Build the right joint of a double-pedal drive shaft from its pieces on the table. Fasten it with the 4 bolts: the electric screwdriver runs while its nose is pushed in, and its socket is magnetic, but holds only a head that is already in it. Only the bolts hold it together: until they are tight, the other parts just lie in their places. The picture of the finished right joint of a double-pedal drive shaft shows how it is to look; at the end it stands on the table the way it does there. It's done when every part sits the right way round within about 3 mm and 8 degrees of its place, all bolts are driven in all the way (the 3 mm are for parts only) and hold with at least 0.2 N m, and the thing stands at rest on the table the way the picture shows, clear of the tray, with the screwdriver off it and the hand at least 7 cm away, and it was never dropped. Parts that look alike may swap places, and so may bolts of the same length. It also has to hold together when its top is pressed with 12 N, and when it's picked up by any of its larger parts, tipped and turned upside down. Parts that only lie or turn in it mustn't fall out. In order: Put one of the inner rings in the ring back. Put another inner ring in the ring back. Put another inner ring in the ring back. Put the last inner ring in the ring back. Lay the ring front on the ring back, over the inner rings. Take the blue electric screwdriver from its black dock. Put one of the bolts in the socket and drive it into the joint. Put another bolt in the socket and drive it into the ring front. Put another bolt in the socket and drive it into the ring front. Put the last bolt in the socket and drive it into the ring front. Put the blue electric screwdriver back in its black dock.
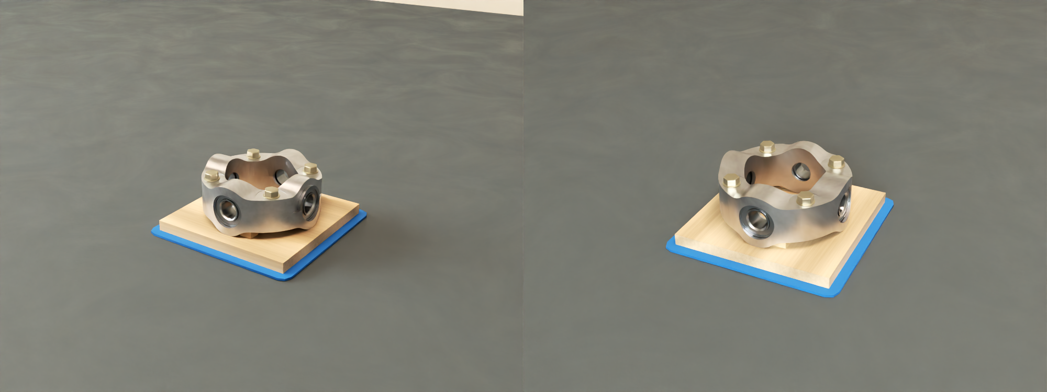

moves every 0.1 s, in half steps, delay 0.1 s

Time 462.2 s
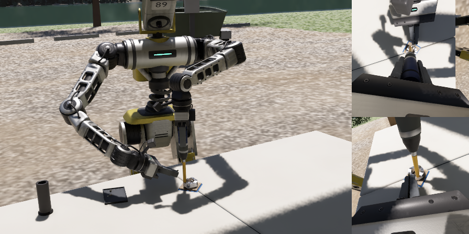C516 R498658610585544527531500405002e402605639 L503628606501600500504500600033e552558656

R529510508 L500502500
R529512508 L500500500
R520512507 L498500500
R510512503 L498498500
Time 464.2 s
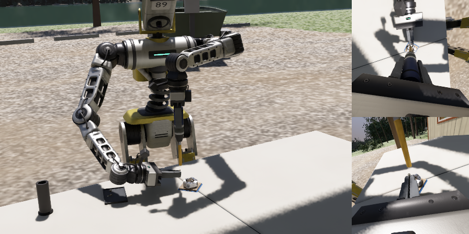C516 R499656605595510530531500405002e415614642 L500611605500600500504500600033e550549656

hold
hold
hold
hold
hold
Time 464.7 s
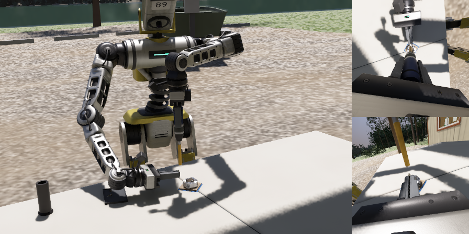C516 R499656605595508530531500405002e416614642 L500611605500600500504500600033e550549656

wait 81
L498500500
L494506500
L492514501
L492518499
L492518501
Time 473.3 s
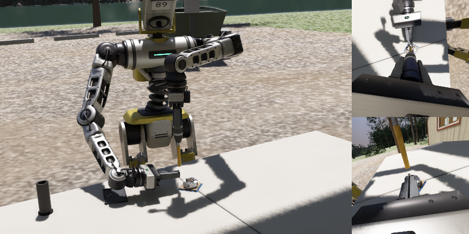C516 R499656605595508530531500405002e416614642 L498614605500600500504500600033e549551656

L494514500e494500498
L498512502
L500510502
L502514502
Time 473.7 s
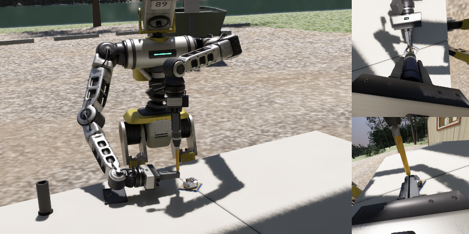C516 R499656605595509530531500405002e417614642 L498616605500600500504500600033e548551655

L502512500
L500510500
hold
hold
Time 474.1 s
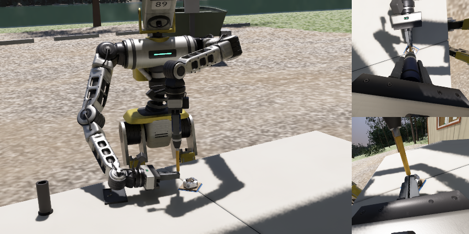C516 R499656605595509530531500405002e417614642 L498618605501600500504500600033e548552655

L500506502
L500504502
L500496500
L500492500
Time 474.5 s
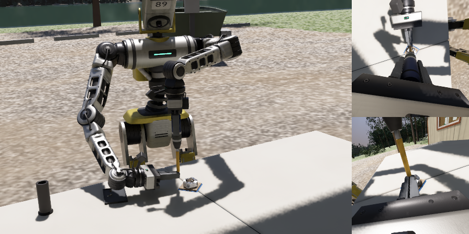C516 R499656605595509530531500405001e417614642 L498617605501600500504500600033e548551655

hold
hold
hold
hold
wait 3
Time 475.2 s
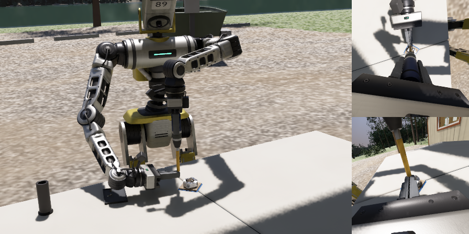C516 R499656605595508531531500405001e417614642 L498617605501600500504500600033e548551655

hold
hold
hold
hold
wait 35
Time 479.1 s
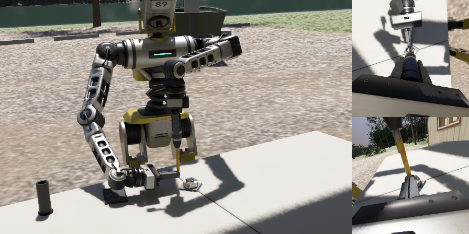C516 R499656605595508531531500405001e417614642 L498617605501600500504500600033e548551655

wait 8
R500500500500500500514
R500500500500500500511
hold
hold
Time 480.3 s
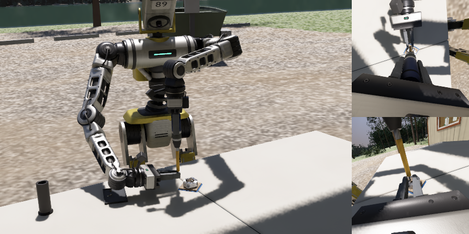C516 R499656605595508531531500405012e417614642 L498617605500600500504500600033e548551655

hold
hold
hold
R494500498
R488498497
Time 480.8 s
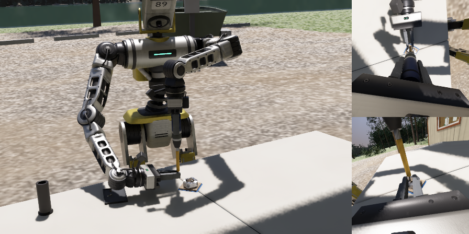C516 R498656605595508530531500405012e417614642 L498617605500600500504500600033e548551655

R475498492498500506500 L504498502
R463496488493498514505 L512500505
R447498487486498527500 L525502510
R435500490480498539500e411452488 L537502516
